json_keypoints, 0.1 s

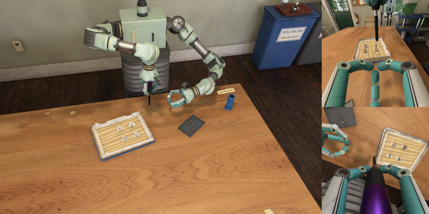R 513 -45 268, 1 -3 -100, -3 -100 3, 24, tips 0 -22 144, 17 9 144, -17 9 144. L 507 71 141, 13 -96 -26, -87 -24 44, 10, tips 0 13 133, 11 -6 132, -11 -7 132. Base. Camera 1464 -190 1165, -67 15 -73, 20 98 2
{"right": {"points": [512.1, -42.0, 387.9, 514.0, -23.3, 267.3, 512.7, -67.0, 268.5], "thumb": [0.0, -21.7, 144.4], "index": [16.7, 8.6, 144.5], "middle": [-17.1, 8.6, 144.4]}, "left": {"points": [491.4, 186.2, 172.4, 493.7, 67.9, 147.4, 519.6, 74.9, 134.3], "thumb": [0.0, 13.1, 132.6], "index": [11.2, -6.2, 132.3], "middle": [-11.0, -6.6, 131.9]}, "base": [0.0, 0.0, 0.000]}

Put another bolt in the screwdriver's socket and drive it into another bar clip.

{"right": {"points": [516.7, -98.2, 352.5, 518.3, -87.0, 232.2, 517.4, -116.0, 232.9], "thumb": [2.0, 3.4, 129.5], "index": [-14.3, -13.4, 117.0], "middle": [4.9, -4.4, 129.5]}, "left": {"points": [508.5, 209.9, 194.6, 506.8, 110.5, 125.5, 535.1, 121.4, 116.3], "thumb": [0.0, 13.6, 132.8], "index": [12.1, -6.9, 132.5], "middle": [-11.9, -7.2, 132.1]}, "base": [0.0, -0.1, 0.000]}
